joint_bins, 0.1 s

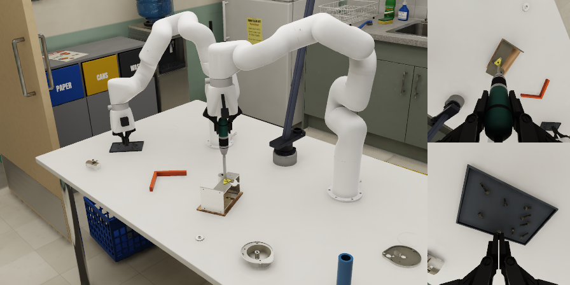R joints -10 13 -30 135 20 38 51, 389 -599 50, 3 10 -99, -95 31 0, 2. L joints 28 -8 13 114 2 74 92, 385 38 297, 0 0 -100, 78 -62 0, 33. Camera 1446 1161 953, -61 -67 -42, -73 69 -5

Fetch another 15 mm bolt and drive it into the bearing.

125 123 134 130 133 138 97 0 128 128 128 129 128 127 128 0
